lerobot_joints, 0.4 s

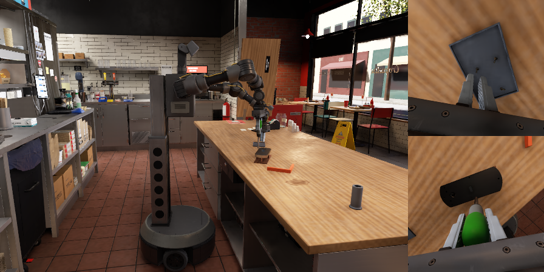R joints 108 17 -116 95 -69 13 14, 553 -155 969, 3 -2 -100, -46 -89 0, 35. L joints 91 8 -148 50 -40 34 -170, 669 260 800, 0 -1 -100, -68 73 0, 11. Torso joints 741. Base. Camera 177 -1950 1272, 1 98 -19, 100 -1 0
{"right_j1.pos": 107.8, "right_j2.pos": 16.9, "right_j3.pos": -115.6, "right_j4.pos": 94.8, "right_j5.pos": -69.1, "right_j6.pos": 13.4, "right_j7.pos": 14.2, "right_grip.pos": 32, "left_j1.pos": 90.5, "left_j2.pos": 8.1, "left_j3.pos": -147.8, "left_j4.pos": 49.6, "left_j5.pos": -39.9, "left_j6.pos": 33.9, "left_j7.pos": -169.7, "left_grip.pos": 10, "t1.pos": 741.0, "forward.pos": 0.0, "left.pos": 0.0, "turn_left.pos": 0.0}

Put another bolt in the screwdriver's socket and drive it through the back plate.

{"right_j1.pos": 106.7, "right_j2.pos": 16.7, "right_j3.pos": -115.8, "right_j4.pos": 94.7, "right_j5.pos": -68.6, "right_j6.pos": 12.3, "right_j7.pos": 14.4, "right_grip.pos": 0, "left_j1.pos": 90.5, "left_j2.pos": 8.1, "left_j3.pos": -147.8, "left_j4.pos": 49.7, "left_j5.pos": -39.8, "left_j6.pos": 33.9, "left_j7.pos": -169.7, "left_grip.pos": 10, "t1.pos": 741.1, "forward.pos": 0.0, "left.pos": 0.0, "turn_left.pos": 0.0}
